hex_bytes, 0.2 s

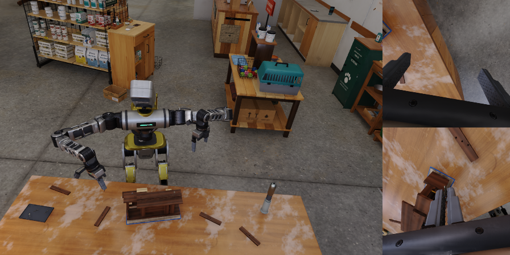R -376 1141 998, 34 93 -16, -67 36 65, 6. L 130 1046 1277, 1 100 0, 62 -1 78, 110. Base. Camera 1346, 4 58 81, 100 -8 0

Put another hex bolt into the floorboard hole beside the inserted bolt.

65F6738B180E7888EEFFE800800800800800800000800800800
